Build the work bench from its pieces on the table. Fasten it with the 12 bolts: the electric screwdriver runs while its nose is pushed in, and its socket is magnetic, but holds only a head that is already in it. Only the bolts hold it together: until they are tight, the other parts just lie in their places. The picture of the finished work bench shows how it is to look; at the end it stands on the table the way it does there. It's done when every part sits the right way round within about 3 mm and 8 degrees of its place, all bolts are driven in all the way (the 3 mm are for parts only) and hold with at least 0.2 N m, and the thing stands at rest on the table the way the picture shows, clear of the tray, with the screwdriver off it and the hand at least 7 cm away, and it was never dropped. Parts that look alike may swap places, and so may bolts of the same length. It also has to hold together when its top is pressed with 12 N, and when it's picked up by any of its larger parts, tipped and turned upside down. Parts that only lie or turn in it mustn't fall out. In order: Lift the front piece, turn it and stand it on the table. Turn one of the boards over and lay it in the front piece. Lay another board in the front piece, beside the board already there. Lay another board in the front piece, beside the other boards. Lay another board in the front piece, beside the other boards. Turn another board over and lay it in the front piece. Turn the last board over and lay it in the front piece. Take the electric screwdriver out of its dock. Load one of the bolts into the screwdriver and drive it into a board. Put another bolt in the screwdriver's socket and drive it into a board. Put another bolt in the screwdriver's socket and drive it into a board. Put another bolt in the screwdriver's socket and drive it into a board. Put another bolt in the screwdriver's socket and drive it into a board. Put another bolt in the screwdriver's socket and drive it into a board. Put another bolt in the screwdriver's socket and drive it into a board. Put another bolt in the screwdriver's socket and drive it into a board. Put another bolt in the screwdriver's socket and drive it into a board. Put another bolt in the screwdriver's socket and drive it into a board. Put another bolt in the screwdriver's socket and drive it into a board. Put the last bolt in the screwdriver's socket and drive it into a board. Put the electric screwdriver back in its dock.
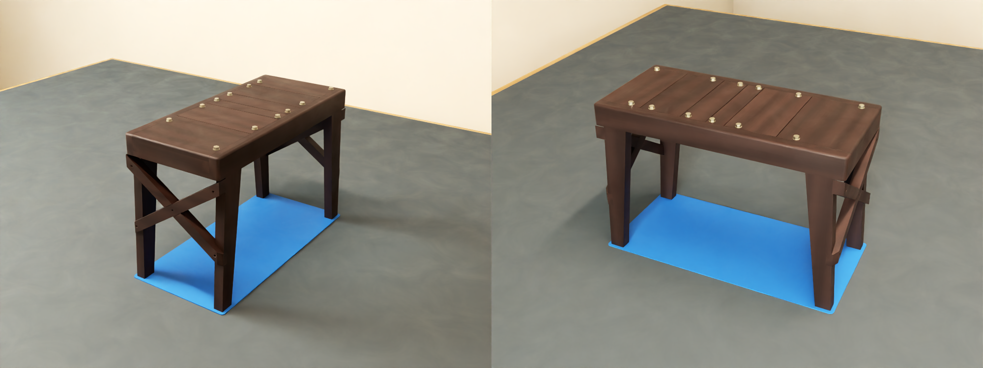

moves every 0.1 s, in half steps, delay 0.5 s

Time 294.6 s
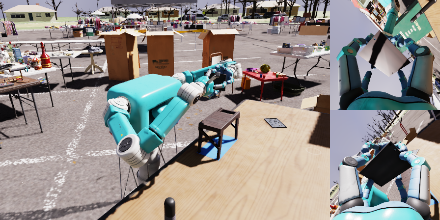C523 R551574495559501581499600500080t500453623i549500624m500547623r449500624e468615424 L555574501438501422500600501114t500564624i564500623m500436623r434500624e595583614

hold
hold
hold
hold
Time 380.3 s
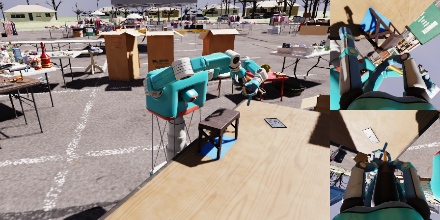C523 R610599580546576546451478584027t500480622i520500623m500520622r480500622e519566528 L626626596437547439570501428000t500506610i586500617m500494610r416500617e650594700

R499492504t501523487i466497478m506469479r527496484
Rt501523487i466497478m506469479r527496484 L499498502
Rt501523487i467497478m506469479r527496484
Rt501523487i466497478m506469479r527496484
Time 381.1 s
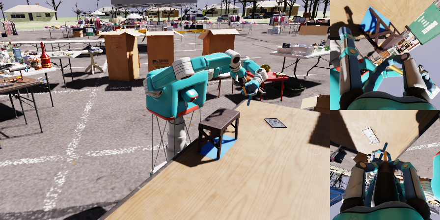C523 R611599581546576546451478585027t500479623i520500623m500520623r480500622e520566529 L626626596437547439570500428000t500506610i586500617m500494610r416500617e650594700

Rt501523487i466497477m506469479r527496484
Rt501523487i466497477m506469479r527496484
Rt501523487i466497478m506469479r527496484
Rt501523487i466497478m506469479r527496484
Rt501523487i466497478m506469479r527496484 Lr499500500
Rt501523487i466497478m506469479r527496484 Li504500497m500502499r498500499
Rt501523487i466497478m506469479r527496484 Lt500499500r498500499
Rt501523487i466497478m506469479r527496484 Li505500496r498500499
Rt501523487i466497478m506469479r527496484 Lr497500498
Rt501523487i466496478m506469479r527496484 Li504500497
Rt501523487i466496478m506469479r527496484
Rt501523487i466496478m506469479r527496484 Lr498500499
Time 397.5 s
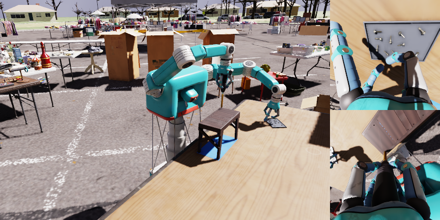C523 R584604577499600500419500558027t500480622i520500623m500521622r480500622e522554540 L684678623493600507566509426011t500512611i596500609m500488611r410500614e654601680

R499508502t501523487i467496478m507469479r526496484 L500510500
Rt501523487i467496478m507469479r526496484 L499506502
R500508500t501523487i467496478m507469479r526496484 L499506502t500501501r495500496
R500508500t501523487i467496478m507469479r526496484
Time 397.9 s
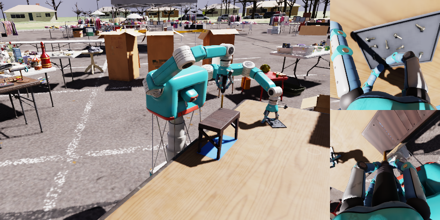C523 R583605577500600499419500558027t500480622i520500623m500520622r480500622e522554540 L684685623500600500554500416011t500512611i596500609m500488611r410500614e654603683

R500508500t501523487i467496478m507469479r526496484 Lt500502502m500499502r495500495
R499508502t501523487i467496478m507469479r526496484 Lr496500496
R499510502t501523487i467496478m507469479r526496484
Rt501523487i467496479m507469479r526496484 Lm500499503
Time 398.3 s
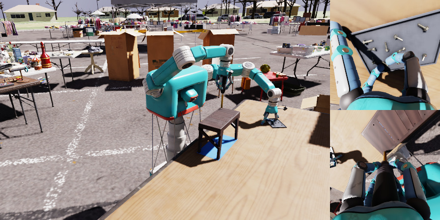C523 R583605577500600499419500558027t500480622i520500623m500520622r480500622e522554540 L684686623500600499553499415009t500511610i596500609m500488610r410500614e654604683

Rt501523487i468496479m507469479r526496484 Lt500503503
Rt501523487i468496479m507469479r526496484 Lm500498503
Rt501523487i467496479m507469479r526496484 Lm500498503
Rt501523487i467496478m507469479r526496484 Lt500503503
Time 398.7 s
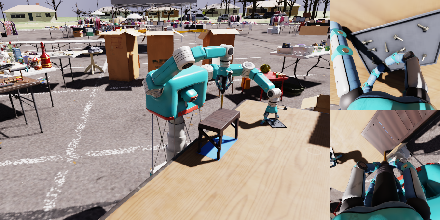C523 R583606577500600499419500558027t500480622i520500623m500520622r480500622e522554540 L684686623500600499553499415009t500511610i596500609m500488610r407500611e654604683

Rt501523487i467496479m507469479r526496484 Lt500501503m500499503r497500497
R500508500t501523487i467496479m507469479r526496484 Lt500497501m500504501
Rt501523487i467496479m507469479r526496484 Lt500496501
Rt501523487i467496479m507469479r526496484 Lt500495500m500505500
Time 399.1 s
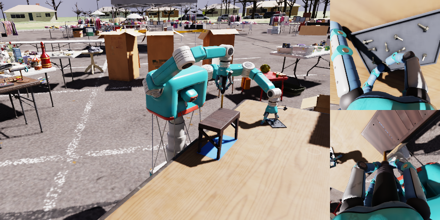C523 R583606577500600499419501558027t500480622i520500623m500520622r480500622e522555540 L684686623500600499553499415009t500511610i596500609m500489610r407500611e654604683

Rt501523487i467496479m507469479r526496484 Lt500496501m500504501
Rt501523487i467496478m507469479r526496484 Lt500500501m500500501
Rt501523487i467496478m507469479r526496484 Lt500499499m500502498r497500497
Rt501523487i467496479m507469479r526496484 Lt500499498i498500502m500504497r499500499
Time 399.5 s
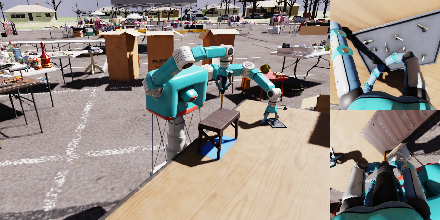C523 R583606577500600499419501558027t500480622i520500623m500520622r480500622e522555540 L684686623501600499553499415005t500510611i596500609m500491611r407500612e654604683

Rt501523487i467496479m507469479r526496484 Lt500498499i496500503r501500500
Rt501523487i467496479m507469479r526496484 L498502503
Rt501523487i467496478m507469479r526496484 L498498503i497500502
Rt501523487i467496478m507469479r526496484 L498494503i495500503r499500500
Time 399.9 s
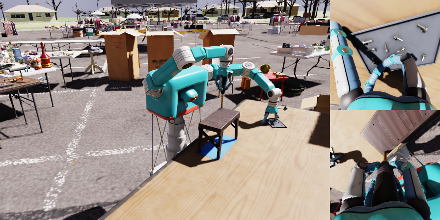C523 R583606577500600499419500558027t500480622i520500623m500520622r480500622e522555540 L685686623501600499553499415000t500506610i596500609m500494610r407500612e654604683

Rt501523487i467496479m507469479r526496484 L500488503i495500504
Rt501523487i467496479m507469479r526496484 L499482502i496500503r499500499
Rt501523487i467496479m507469479r526496484 L499480502t500497498i496500503m500505496r501500501
Rt501523487i467496478m507469479r526496484 L499480502i496500503m500506496r504500503
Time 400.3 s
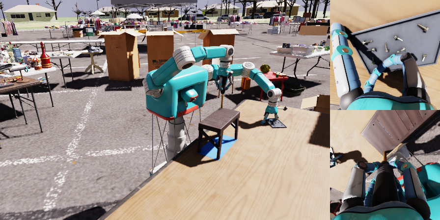C523 R583606577500600499419500558027t500480622i520500623m500520622r480500622e522555540 L684686623500600499553499415000t500506610i592500612m500494609r409500613e654604683

Rt501523487i467496478m507469479r526496484 L500482500t500496497i495500503m500507495
Rt501523487i467496479m507469479r526496484 L500488500m500508495
Rt501523487i467496479m507469479r526496484 Lt500495497i497500502m500509494r503500502
Rt501523487i467496478m507469479r526496484 Lt500494496i496500502m500509493r503500502
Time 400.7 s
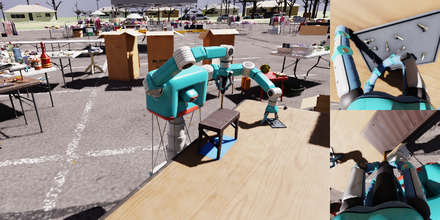C523 R583606577500600499419500558027t500480622i520500623m500520622r480500622e522555540 L684684623500600500553500415000t500506610i588500615m500494610r409500613e654602684

Rt501523487i467496478m507469479r526496484 Li495500502r504500502
Rt501523487i467496479m507469480r526496485 Li496500502r503500502
Rt501523487i467496479m507469480r526496485 Lt500496497i496500502m500508494r504500502
Rt501523487i467496478m507469479r526496484 Lm500506495r504500502
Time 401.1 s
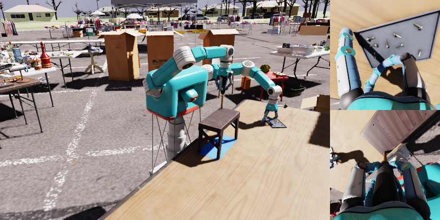C523 R583606577500600499419500558027t500480622i520500623m500520622r480500622e522555540 L684682623500600500553500415000t500506610i583500618m500495610r413500616e654601684

Rt501523487i467496478m507469479r526496484 Lt500497498m500505496
Rt501523487i467496478m507469479r526496484 Lt500498498r503500501
Rt501523487i467496479m507469479r526496484 Li501500499m500504497r502500501
Rt501523487i468496480m507469479r526496484 Lt500498499i502500499r501500500
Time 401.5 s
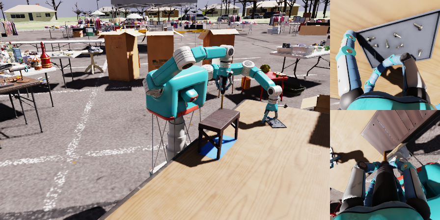C523 R583606577500600499419500558027t500480622i520500623m500520622r480500622e522555540 L684682623500600500553500415000t500505610i578500621m500495610r417500618e654601684

Rt501523487i468496479m507469479r526496484 Li504500498r499500499
Rt501523487i467496479m507469479r526496485 Li504500498m500503498r497500499
Rt501523487i467496479m507469480r526496485 Li504500498r496500498
Rt501523487i467496479m507469479r526496484 Lt500499499i503500498
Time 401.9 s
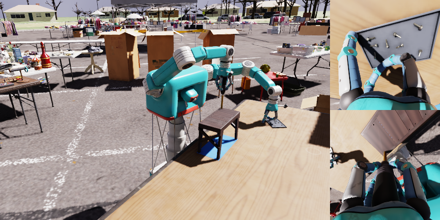C523 R583607577500600499418500558028t500480622i520500623m500521622r480500622e522555540 L684682623500600500553500415000t500506610i576500622m500495610r421500620e654601684

Rt501523487i467496479m507469479r526496484 Li503500498r498500499
Rt501523487i468496479m507469479r526496484 Lr498500499
Rt501523487i468496479m507469479r526496485 Li502500499
Rt501523487i467496479m507469480r526496485 Lr499500499
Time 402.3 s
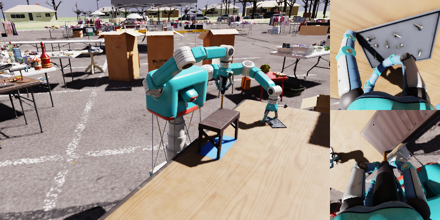C523 R583607577500600499419500558028t500480622i520500623m500521622r480500622e522555540 L684682623500600500553500415000t500505611i581500619m500495611r419500619e654601684

Rt501523487i467496479m507469480r526496485
Rt501523487i467496479m507469479r526496484 Lt500498499i501500500
Rt501523487i467496479m507469479r526496484
Rt501523487i467496479m507469479r526496485
Rt501523487i468496479m507469479r526496485 Lr499500500
Rt501523487i467496479m507469479r526496485
Rt501523487i467496479m507469480r526496485 Li501500499
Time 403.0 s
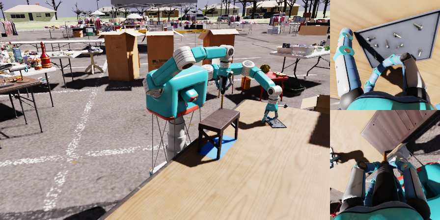C523 R583607577500600499419500558028t500480622i520500623m500521622r480500622e522555540 L684682623500600500553500415000t500506610i584500618m500495611r417500618e654601684

Rt501523487i467496479m507469480r526496485
Rt501523487i467496479m507469479r526496484
Rt501523487i467496479m507469479r526496485 Li499500500r499500499
Rt501523487i467496479m507469479r526496485 Li499500500m500504497
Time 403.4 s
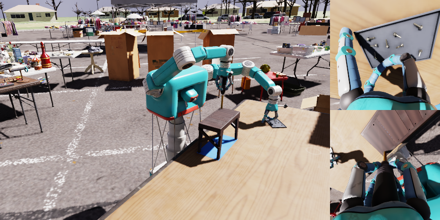C523 R583607577500600499419500558028t500480622i520500623m500521622r480500622e522555540 L684682623500600500553500415000t500505611i585500618m500495611r415500617e654601684

Rt501523487i468496479m507469479r526496485 Lr500500499
Rt501523487i467496479m507469479r526496485 Lr501500500
Rt501523487i467496479m507469480r526496485
Rt501523487i467496479m507469480r526496485
Rt501523487i467496479m507469479r526496485
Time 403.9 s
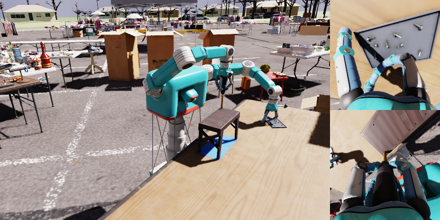C523 R583607577500600499419500558028t500480622i520500623m500521622r480500622e522555540 L684682623500600500553500415000t500505610i584500617m500495611r415500617e654601684

Rt501523487i467496479m507469479r526496485
Rt501523487i467496479m507469479r526496485
Rt501523487i467496479m507469479r526496485
Rt501523487i467496479m507469479r526496485
Rt501523487i467496479m507469479r526496485
Rt501523487i467496479m507469480r526496485
Rt501523487i467496479m507469480r526496485
Rt501523487i467496479m507469479r526496485
Rt501523487i467496479m507469479r526496485
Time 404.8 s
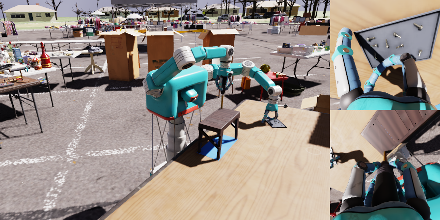C523 R583607577500600499419500558028t500480622i520500623m500521622r480500622e522555540 L684682623500600500553500415000t500505610i584500617m500495611r416500617e654601684

Rt501523487i467496479m507469479r526496485
Rt501523487i467496479m507469480r526496485
Rt501523487i467496479m507469480r526496485
Rt501523487i467496479m507469479r526496485 L499492502
Rt501523487i467496479m507469479r526496485 L499488502
Rt501523487i468496479m507469479r526496485 L492478497500498500500
Rt501523487i467496479m507469480r526496485 L485470494
Rt501523487i467496479m507469480r526496485 L474458488499498502500
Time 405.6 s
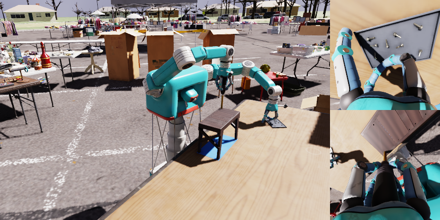C523 R583607577500600499419500558028t500480622i520500623m500521622r480500622e522555540 L684682623500600500553500415000t500505610i584500617m500495611r416500617e654601684

Rt501523487i467496479m507469480r526496485 L459446482498496503500
Rt501523487i468496479m507469479r526496485 L445438477495494506500
R499500502t501523487i468496479m507469479r526496485 L434434472493494507500t500499500
R499496502t501523487i467496479m507469480r526496485 L428434470490492510500
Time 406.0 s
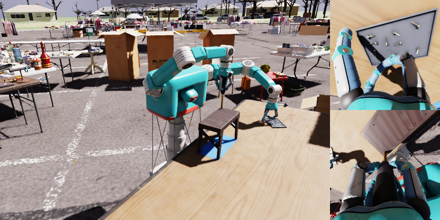C523 R583607577500600499419500558028t500480622i520500623m500521622r480500622e522555540 L683678623500600500554500416000t500505610i584500617m500495611r416500617e654599685

R499494502t501523487i467496479m507469480r526496485 L428434467487492515500
R499490502t501523486i467496478m507469479r526496484 L426432469484492523500
R499484502t501523487i467496478m507469479r526496485 L425432470480492525500e494478515
R499474502501500498500t501523486i466496477m507469479r526496484 L425432470476492530500
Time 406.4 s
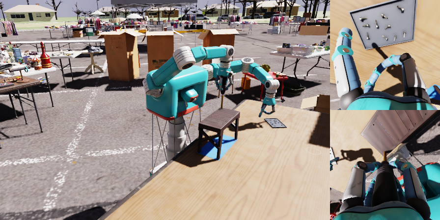C523 R583606577500600499419500558028t500480622i520500623m500521622r480500622e522555540 L672666617497600496557499418000t500505610i584500617m500495611r416500617e653594687

R499468502502500497500t501523487i467496478m507469479r526496484 L430434471473494534500m500504497
R504468498507500493500t501523486i467496478m507469479r526496484 L432438471467494538500
R513464492513500485500t501523486i467496478m507469479r526496484 L432442471465494541500
R521458488523500475500t501523487i467496478m507469479r526496484 L434442472465494544500
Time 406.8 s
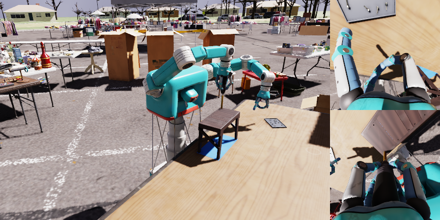C523 R584605577499600499419499558028t500480622i520500623m500521622r480500622e522554540 L656652610483597483562497422000t500505611i584500617m500495611r416500617e652589690

R528452486532500466500t501523487i467496478m507469479r526496484 L439446475464496546500
R535450483537500460500t501523487i467496478m507469479r526496484 L448454480466496540500m500504497
R537450483539500457500t501523487i467496478m507469479r526496484 L460464483473496534500
R538462488535500461500t501523486i467496478m507469479r526496484 L470474490480498525500
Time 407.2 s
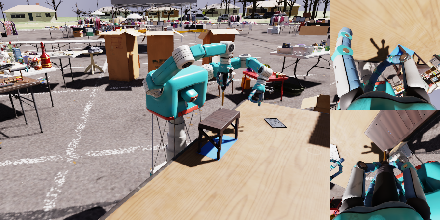C523 R585599576505600505419501558028t500480622i520500623m500521622r480500622e519554539 L640639602460583461567497425000t500505611i584500617m500495611r416500617e651589695

R538478498530500470500t501523486i467496478m507469479r526496484 L480482493485500517500
R539496511521500478500t501523486i467496478m507469479r526496484 L490488497493500510500
R536512521512500487500t501523486i467496478m507469479r526496484
R530522527t501523487i467496479m507469480r526496485
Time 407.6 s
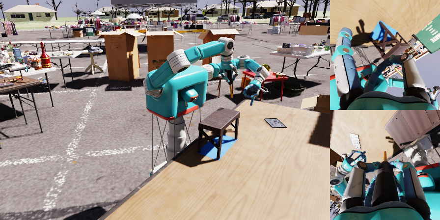C523 R593589573532590531420508560028t500480622i520500623m500521622r480500622e512559528 L629628597441556442570500428000t500505611i584500617m500495610r416500617e650593700

R524524525501500498500t501523487i467496479m507469480r526496485
R516518519t501523486i467496478m507469479r526496484
R509510511t501523487i467496478m507469480r526496485
R504502508t501523487i467496478m507469479r526496485
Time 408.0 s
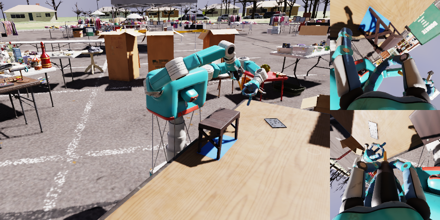C523 R602588575546576545422511561028t500480622i520500623m500521622r480500622e513566524 L626626595437547438570501429000t500505611i584500617m500495610r416500617e650595700

Rt501523486i467496478m507469479r526496484
Rt501523486i467496478m507469479r526496484
Rt501523486i467496478m507469479r526496484
Rt501523487i467496478m507469479r526496485
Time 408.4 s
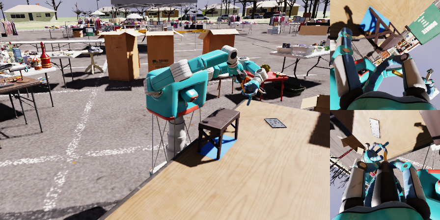C523 R607593579546576546422511561028t500480622i520500623m500521622r480500622e517568525 L626626595437547438570501429000t500505611i584500617m500495610r416500617e650595700

Rt501523487i467496478m507469479r526496485
Rt501523486i467496478m507469479r526496484
Rt501523486i467496478m507469479r526496484
Rt501523486i467496478m507469479r526496484
Rt501523487i467496478m507469479r526496485
Rt501523487i467496478m507469479r526496485
Rt501523486i467496478m507469479r526496484
Rt501523486i467496478m507469479r526496484
Rt501523486i467496478m507469479r526496484
R499498502503506502500t501523487i467496478m507469479r526496485
R503504502510518510500t501523487i467496478m507469479r526496485e499492504
R507510500515524516500t501523487i467496478m507469479r526496485
R509512501515526516500t501523486i467496478m507469479r526496484
R508512503513522512500t501523486i467496478m507469479r526496484
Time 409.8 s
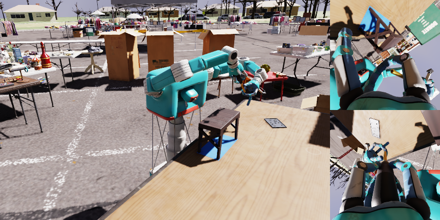C523 R607594579547576546422511561028t500480622i520500623m500521622r480500622e518568526 L626626595437547439570501428000t500505611i584500617m500495610r416500617e650595700

R505506506t501523487i467496478m507469479r526496485
R502502507t501523487i467496478m507469479r526496485
R502498504500500500500t501523487i467496478m507469479r526496485
R500498503t501523487i467496478m507469479r526496485
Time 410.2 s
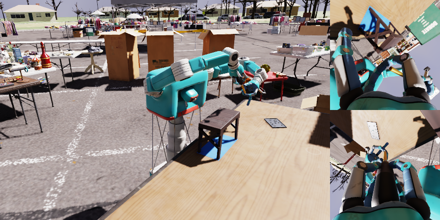C523 R609597579546576545432498573028t500480622i520500623m500521622r480500622e518567527 L626626596437547439570501428000t500505611i584500617m500495610r416500617e650595700

Rt501523487i467496478m507469480r526496485
R498496503t501523487i467496478m507469480r526496485
Rt501523487i467496478m507469480r526496485
R499496502t501523487i467496478m507469479r526496485
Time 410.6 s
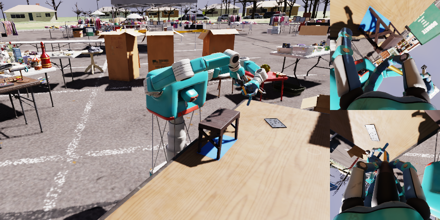C523 R610598580546576546436493576028t500480622i520500623m500521622r480500622e519567527 L626626596437547439570501428000t500505611i584500617m500495610r416500617e650595700

R500494503t501523487i467496478m507469479r526496485
Rt501523487i467496478m507469479r526496485
R499494504t501523486i467496478m507469479r526496484
Rt501523487i467496479m507469480r526496485
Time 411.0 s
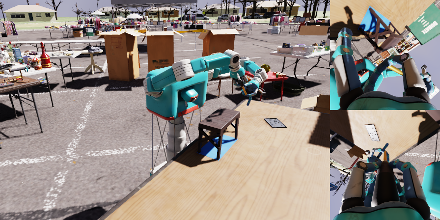C523 R610599580546576546436493576028t500480622i520500623m500521622r480500622e520567527 L626626596437547439570501428000t500505611i584500617m500495610r416500617e650595700

R499496504t501523487i467496479m507469480r526496485
Rt501523487i467496479m507469480r526496485
Rt501523487i467496479m507469480r526496485
R499496502t501523487i467496479m507469480r526496485
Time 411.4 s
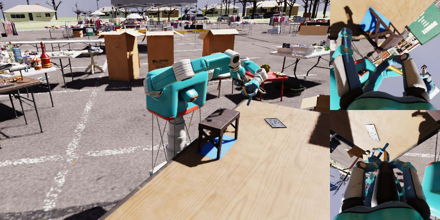C523 R610599580546576545436493576028t500480622i520500623m500521622r480500622e520567528 L626626596437547439570501428000t500505611i584500617m500495610r416500617e650595700

R497498500t501523487i467496479m507469480r526496485
Rt501523487i467496479m507469480r526496485
Rt501523487i467496478m507469479r526496485
Rt501523487i467496478m507469479r526496485
Rt501523487i467496478m507469479r526496485
Rt501523486i467496478m507469479r526496484
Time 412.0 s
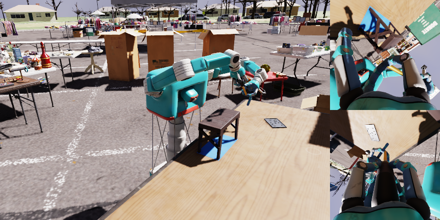C523 R611599581546576545436494576028t500480622i520500623m500521622r480500622e520567528 L626626596437547439570501429000t500505611i584500617m500495611r416500617e650595700

Rt501523486i467496478m507469479r526496484 Lr499500500
Rt501523487i467496479m507469480r526496485 Li501500500
Rt501523487i467496479m507469480r526496485 Li502500499m500503497r498500499
Rt501523487i467496478m507469479r526496485 Li503500499r498500499
Rt501523487i467496478m507469479r526496485 Li503500499m500503498r498500498
Rt501523487i467496478m507469479r526496485 Li502500499r497500498
Rt501523486i467496478m507469479r526496484 Li502500498
Rt501523486i467496478m507469479r526496484 Li504500497m500503498
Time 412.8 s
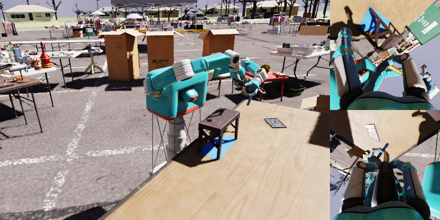C523 R610599580546576545436493576028t500480622i520500623m500521622r480500622e520567527 L626626596437547439570501428000t500505611i585500617m500495611r415500617e650595700

Rt501523487i467496479m507469480r526496485 L498496503r499500499
Rt501523487i467496479m507469480r526496485 L499498504
Rt501523487i467496478m507469479r526496485 L502502504r499500499
Rt501523487i466496478m507469480r526496485 L507510507
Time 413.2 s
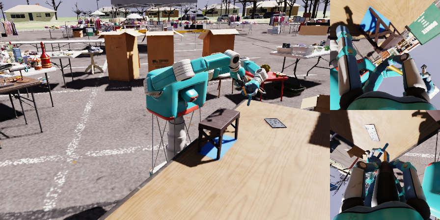C523 R610599580546576545436493576028t500480622i520500623m500521622r480500622e520567527 L626626596437547439570501428000t500505611i587500616m500495611r412500615e650595700

Rt501523487i466496478m507469480r526496485 L510518510
Rt501523487i467496478m507469479r526496485 L513520509t500499500
Rt501523486i467496478m507469479r526496484 L513518509t500499499m500502499
Rt501523486i467496478m507469479r526496484 L505510506
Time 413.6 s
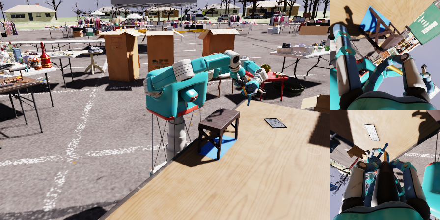C523 R610599581546576546436493576028t500480622i520500623m500521622r480500622e520568527 L626627596437547438570500428000t500505611i592500612m500495611r411500614e650595701

Rt501523487i467496478m507469480r526496485 L497496500r499500500
Rt501523487i467496478m507469480r526496485
R497496500t501523487i467496478m507469480r526496485
Rt501523487i467496478m507469480r526496485 L499496502r499500499
